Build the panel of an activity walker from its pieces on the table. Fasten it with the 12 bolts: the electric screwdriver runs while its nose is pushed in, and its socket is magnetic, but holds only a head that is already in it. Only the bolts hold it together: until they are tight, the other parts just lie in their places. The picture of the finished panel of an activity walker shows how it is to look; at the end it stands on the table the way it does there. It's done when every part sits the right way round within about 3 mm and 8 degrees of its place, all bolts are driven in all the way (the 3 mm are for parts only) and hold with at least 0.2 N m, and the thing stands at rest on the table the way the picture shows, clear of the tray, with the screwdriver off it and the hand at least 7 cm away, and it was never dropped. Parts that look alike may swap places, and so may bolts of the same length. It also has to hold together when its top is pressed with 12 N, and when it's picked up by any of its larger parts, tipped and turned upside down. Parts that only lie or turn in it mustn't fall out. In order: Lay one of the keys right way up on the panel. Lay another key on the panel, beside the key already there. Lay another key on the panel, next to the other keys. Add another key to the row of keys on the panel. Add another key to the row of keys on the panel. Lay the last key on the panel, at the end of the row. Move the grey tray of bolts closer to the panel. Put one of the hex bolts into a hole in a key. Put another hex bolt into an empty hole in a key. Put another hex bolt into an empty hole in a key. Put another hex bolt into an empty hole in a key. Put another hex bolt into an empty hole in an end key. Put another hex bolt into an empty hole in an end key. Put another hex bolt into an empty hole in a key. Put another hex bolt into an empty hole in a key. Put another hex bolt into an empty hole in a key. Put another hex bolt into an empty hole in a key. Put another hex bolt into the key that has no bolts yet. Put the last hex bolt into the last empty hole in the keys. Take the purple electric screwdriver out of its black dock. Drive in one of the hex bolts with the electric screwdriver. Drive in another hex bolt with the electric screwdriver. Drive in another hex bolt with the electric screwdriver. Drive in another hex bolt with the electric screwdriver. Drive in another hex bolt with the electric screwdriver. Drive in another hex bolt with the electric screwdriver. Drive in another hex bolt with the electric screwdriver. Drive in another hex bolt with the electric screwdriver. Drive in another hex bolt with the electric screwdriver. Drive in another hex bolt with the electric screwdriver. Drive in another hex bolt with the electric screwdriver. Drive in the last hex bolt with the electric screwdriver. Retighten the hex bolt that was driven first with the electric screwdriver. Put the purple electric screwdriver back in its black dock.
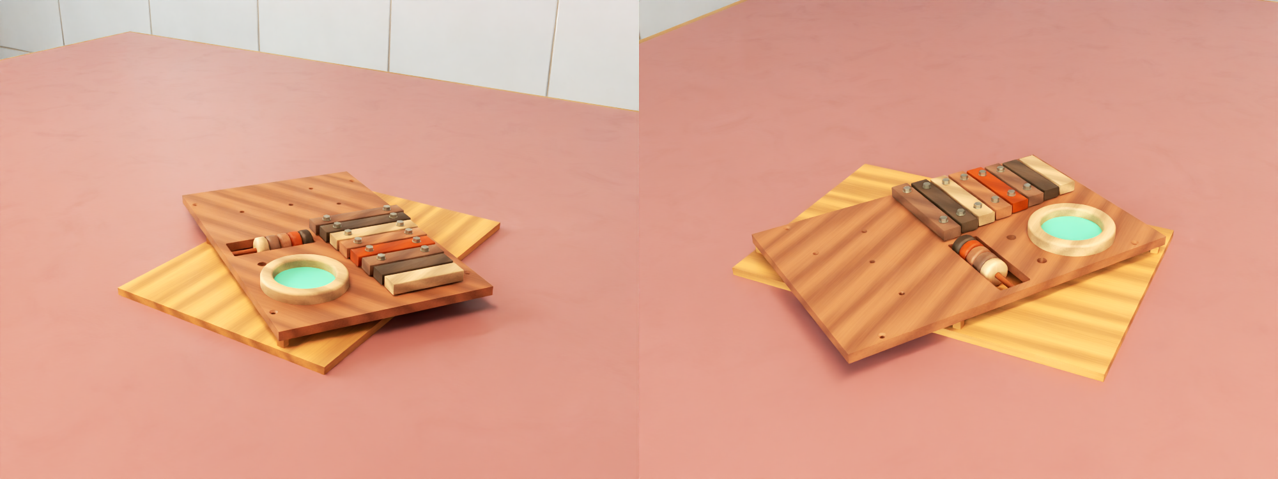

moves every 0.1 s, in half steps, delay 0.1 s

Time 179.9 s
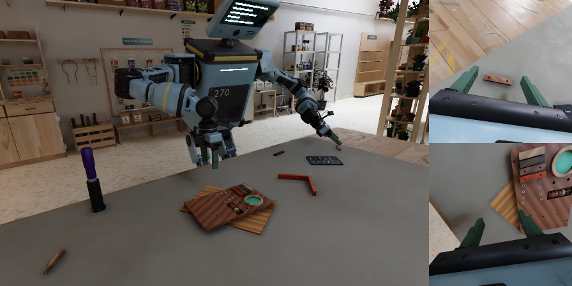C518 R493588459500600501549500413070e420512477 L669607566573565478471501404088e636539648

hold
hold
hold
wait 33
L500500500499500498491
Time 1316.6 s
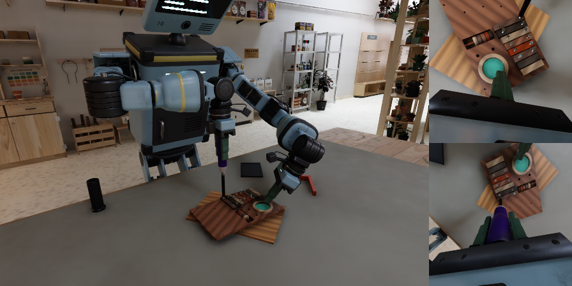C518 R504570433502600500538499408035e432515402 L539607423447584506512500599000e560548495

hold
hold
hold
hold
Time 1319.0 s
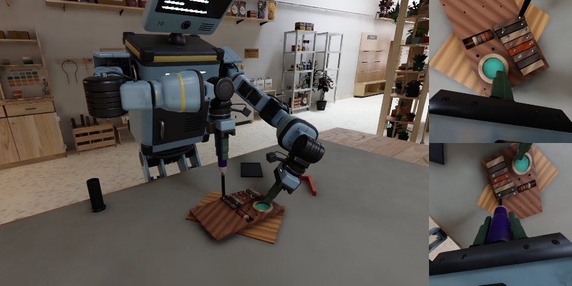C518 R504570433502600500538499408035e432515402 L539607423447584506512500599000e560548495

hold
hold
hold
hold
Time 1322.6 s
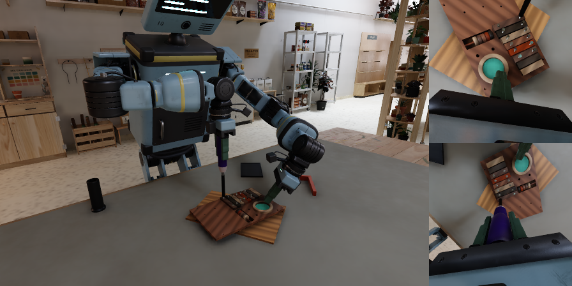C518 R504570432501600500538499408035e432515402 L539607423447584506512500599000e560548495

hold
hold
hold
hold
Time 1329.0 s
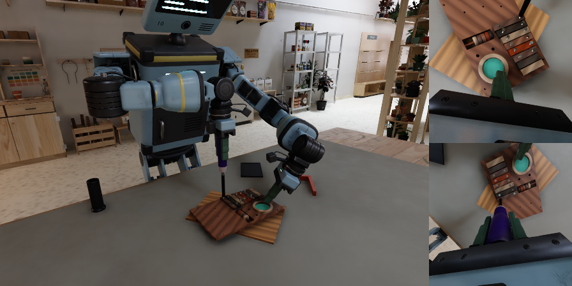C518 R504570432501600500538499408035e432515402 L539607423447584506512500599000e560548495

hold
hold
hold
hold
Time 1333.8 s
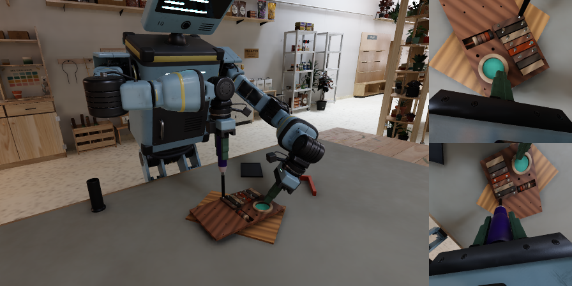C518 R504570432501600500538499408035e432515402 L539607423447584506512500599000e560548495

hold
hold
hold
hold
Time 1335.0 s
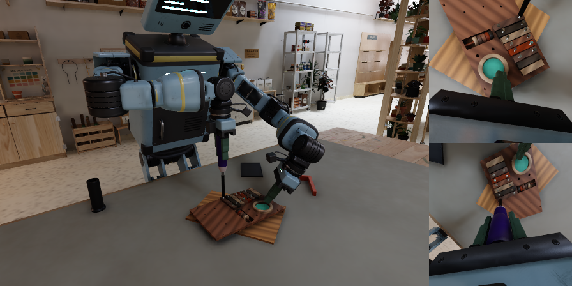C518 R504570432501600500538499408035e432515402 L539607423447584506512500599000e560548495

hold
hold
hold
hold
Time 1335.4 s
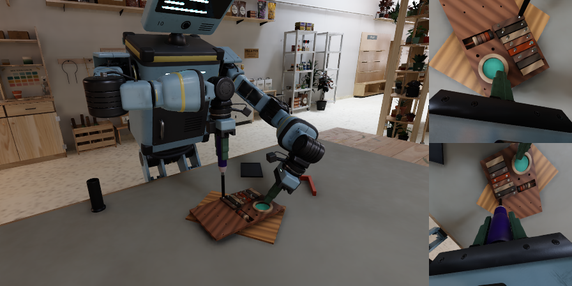C518 R504570432501600500538499408035e432515402 L539607423447584506512500599000e560548495

hold
hold
hold
hold
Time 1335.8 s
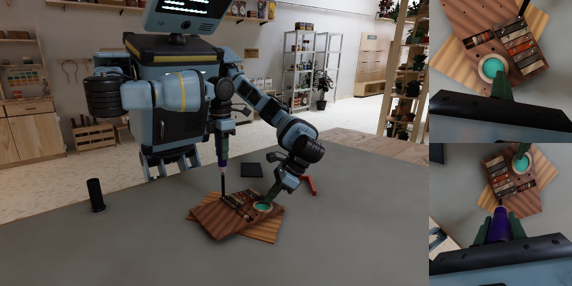C518 R504570432501600500538499408035e432515402 L539607423447584506512500599000e560548495

hold
hold
hold
hold
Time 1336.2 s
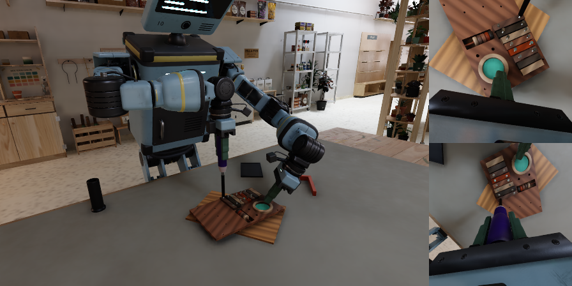C518 R504570432501600500538499408035e432515402 L539607423447584506512500599000e560548495

hold
hold
hold
hold
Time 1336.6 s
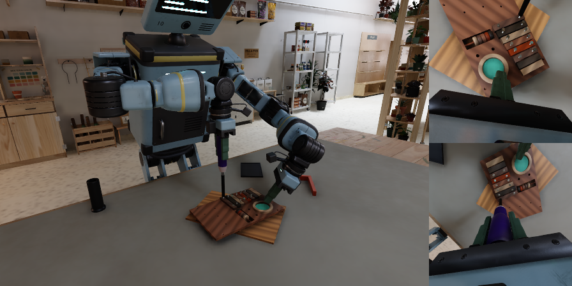C518 R504570432501600500538499408035e432515402 L539607423447584506512500599000e560548495

hold
hold
hold
hold
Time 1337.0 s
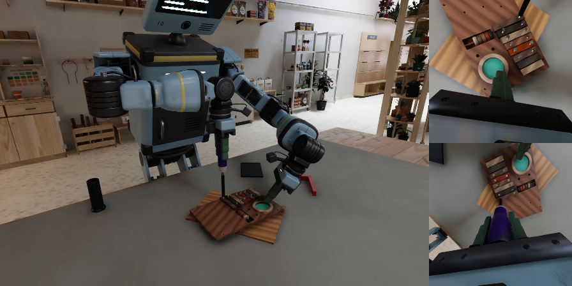C518 R504570432501600500538499408035e432515402 L539607423447584506512500599000e560548495

hold
hold
hold
hold
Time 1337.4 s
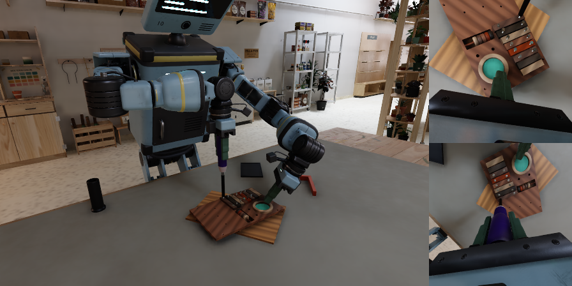C518 R504570432501600500538499408035e432515402 L539607423447584506512500599000e560548495

hold
hold
hold
hold
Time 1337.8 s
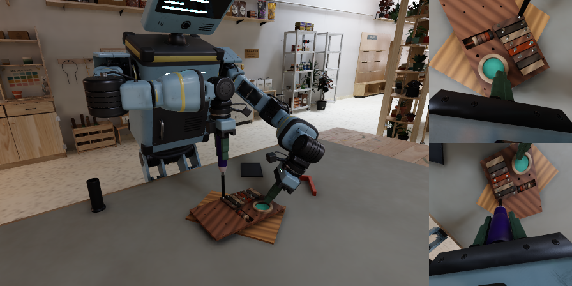C518 R504570432501600500538499408035e432515402 L539607423447584506512500599000e560548495

hold
hold
hold
hold
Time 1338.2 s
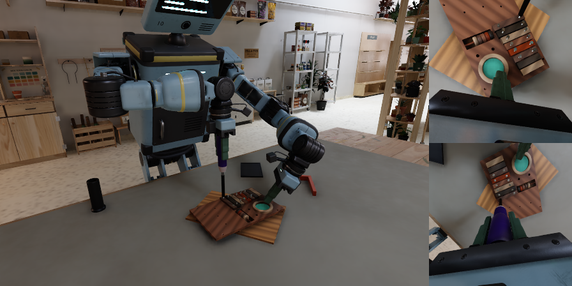C518 R504570432501600500538499408035e432515402 L539607423447584506512500599000e560548495

hold
hold
hold
hold
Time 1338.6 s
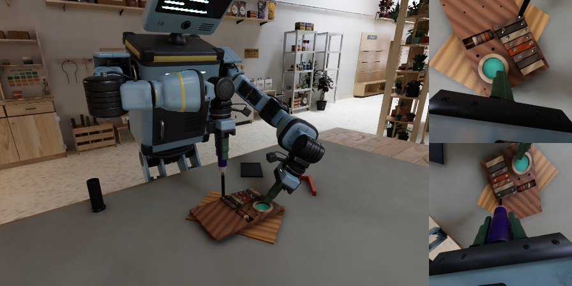C518 R504570432501600500538499408035e432515402 L539607423447584506512500599000e560548495

hold
hold
hold
hold
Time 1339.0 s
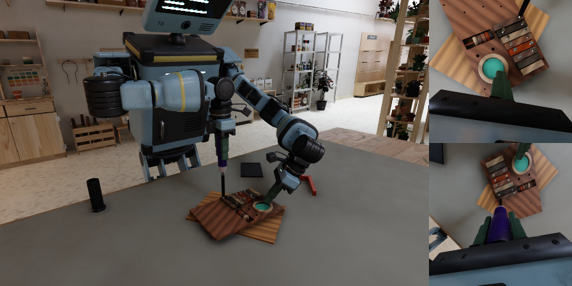C518 R504570432501600500538499408035e432515402 L539607423447584506512500599000e560548495

hold
hold
hold
hold
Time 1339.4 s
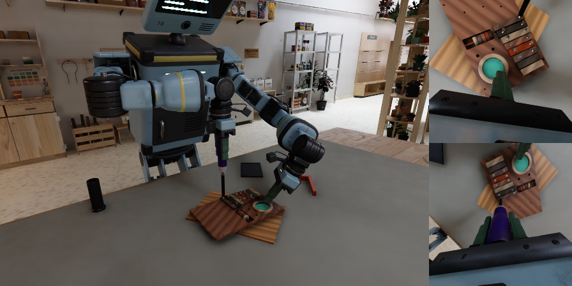C518 R504570432501600500538499408035e432515402 L539607423447584506512500599000e560548495

hold
hold
hold
hold
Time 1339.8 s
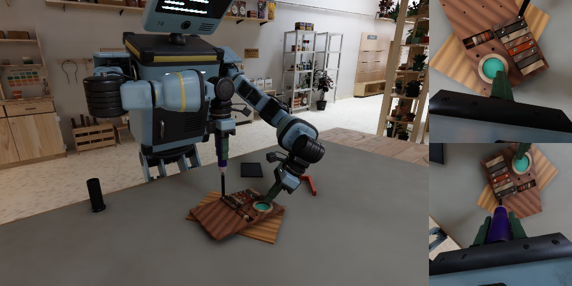C518 R504570432501600500538499408035e432515402 L539607423447584506512500599000e560548495

hold
hold
hold
hold
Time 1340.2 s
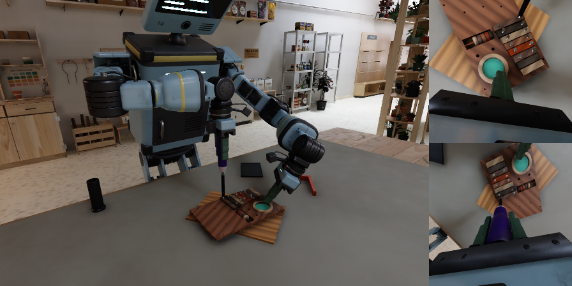C518 R504570432501600500538499408035e432515402 L539607423447584506512500599000e560548495

hold
hold
hold
hold
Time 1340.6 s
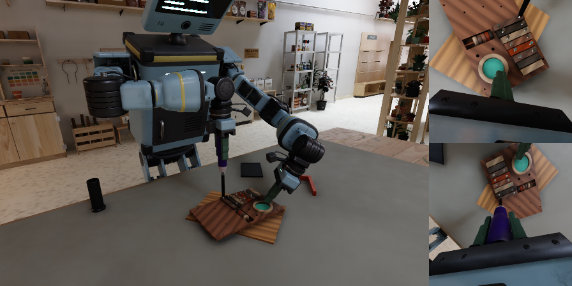C518 R504570432501600500538499408035e432515402 L539607423447584506512500599000e560548495

hold
hold
hold
hold
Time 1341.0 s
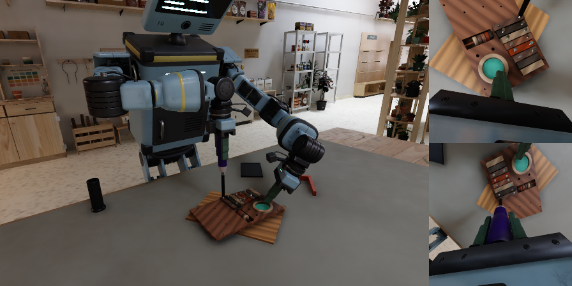C518 R504570432501600500538499408035e432515402 L539607423447584506512500599000e560548495

hold
R503500500
hold
R500502500
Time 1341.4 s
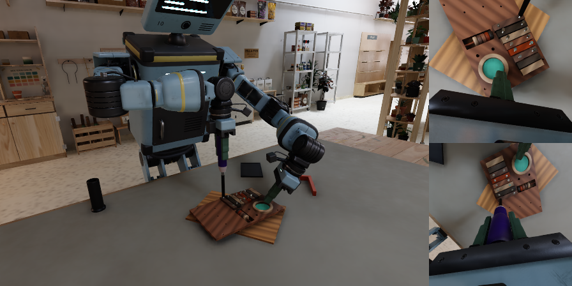C518 R504570432501600500538499408035e433515402 L539607423447584506512500599000e560548495

hold
hold
R502502499
hold
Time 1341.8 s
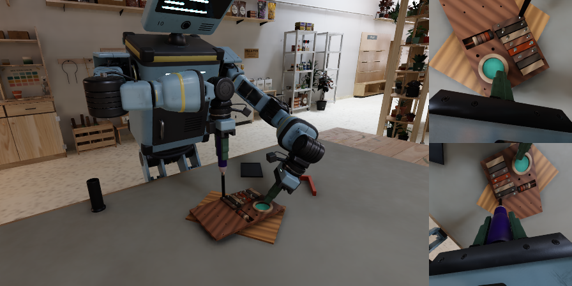C518 R504570433501600500538499408035e432515402 L539607423447584506512500599000e560548495

hold
hold
hold
hold
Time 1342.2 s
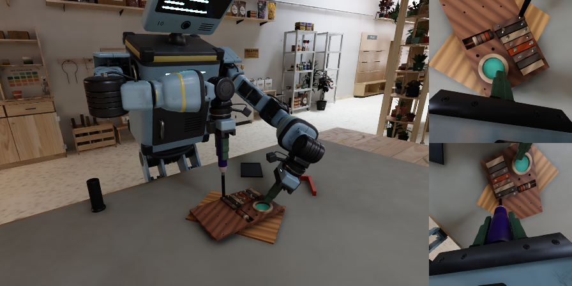C518 R504570433501600499538499408035e433515402 L539607423447584506512500599000e560548495

hold
hold
hold
hold
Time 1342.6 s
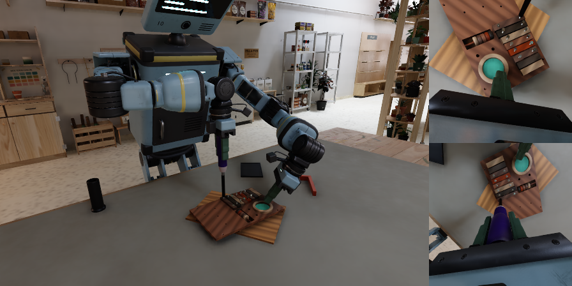C518 R504570433501600499538499408035e433515402 L539607423447584506512500599000e560548495

hold
hold
hold
hold
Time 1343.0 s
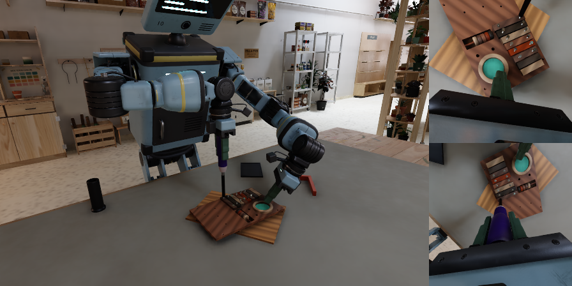C518 R504570433501600499538499408035e433515402 L539607423447584506512500599000e560548495

hold
hold
hold
hold
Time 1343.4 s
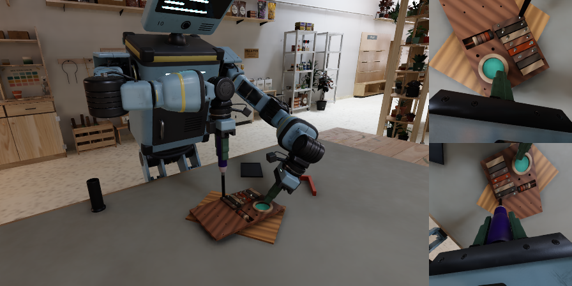C518 R504570433501600499538499408035e433515402 L539607423447584506512500599000e560548495

hold
hold
hold
hold
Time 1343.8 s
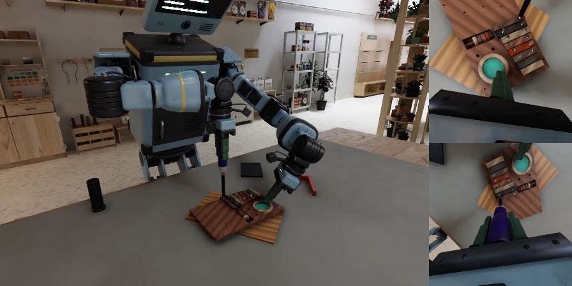C518 R504570433501600499538499408035e433515402 L539607423447584506512500599000e560548495

hold
hold
hold
hold
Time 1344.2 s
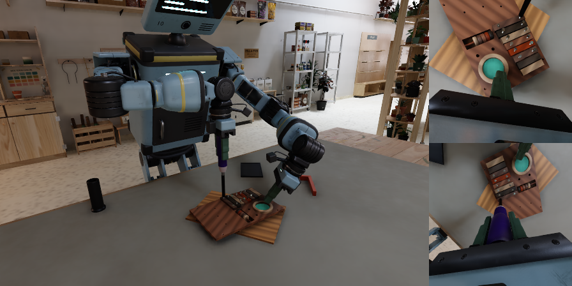C518 R504570433501600500538499408035e433515402 L539607423447584506512500599000e560548495

hold
hold
hold
hold
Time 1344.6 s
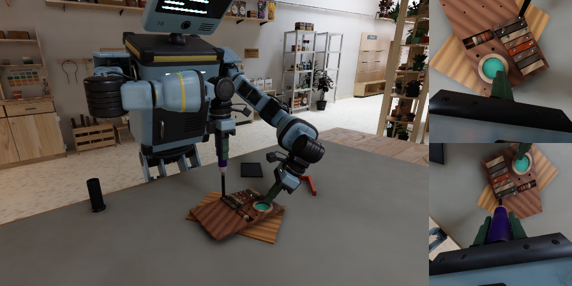C518 R504570433501600500538499408035e433515402 L539607423447584506512500599000e560548495

hold
hold
hold
hold
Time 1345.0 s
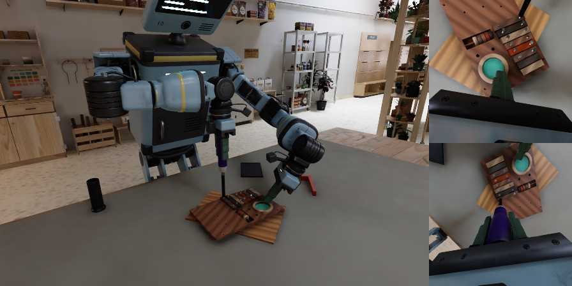C518 R504570433501600499538499408035e433515402 L539607423447584506512500599000e560548495

hold
hold
hold
hold
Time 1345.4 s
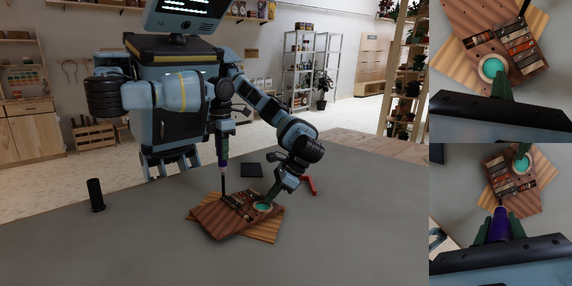C518 R504570433501600499538499408035e433515402 L539607423447584506512500599000e560548495

hold
hold
hold
hold
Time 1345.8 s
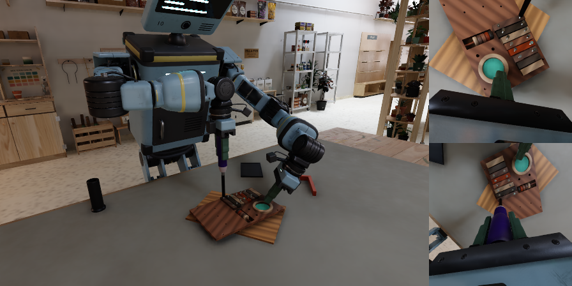C518 R504570433501600499538499408035e433515402 L539607423447584506512500599000e560548495

hold
hold
hold
hold
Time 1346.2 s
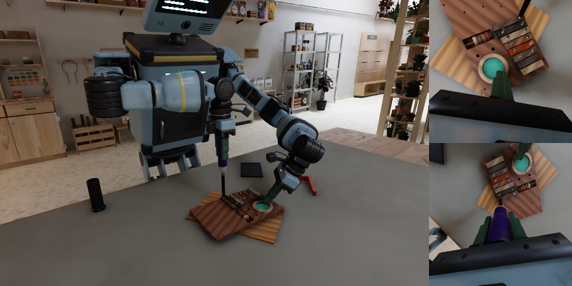C518 R504570433501600499538499408035e433515402 L539607423447584506512500599000e560548495

hold
hold
hold
hold
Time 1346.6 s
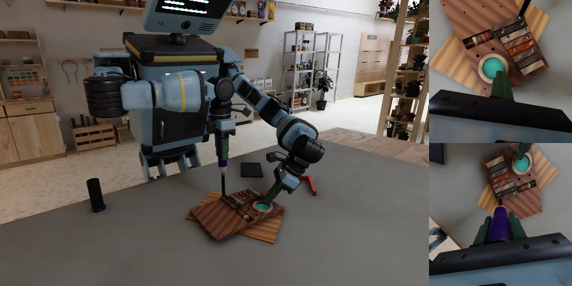C518 R504570433501600499538499408035e433515402 L539607423447584506512500599000e560548495

hold
hold
hold
hold
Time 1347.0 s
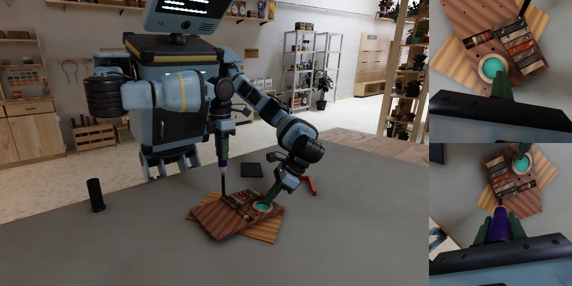C518 R504570433501600499538499408035e433515402 L539607423447584506512500599000e560548495

hold
hold
hold
hold
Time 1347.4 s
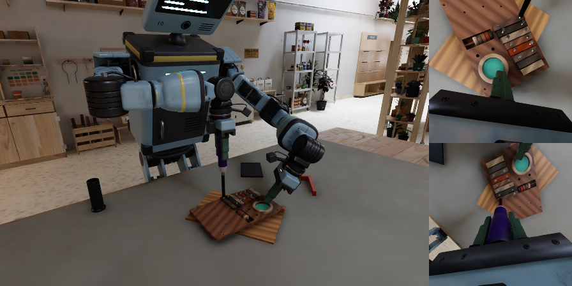C518 R504570433501600499538499408035e433515402 L539607423447584506512500599000e560548495

hold
hold
hold
hold
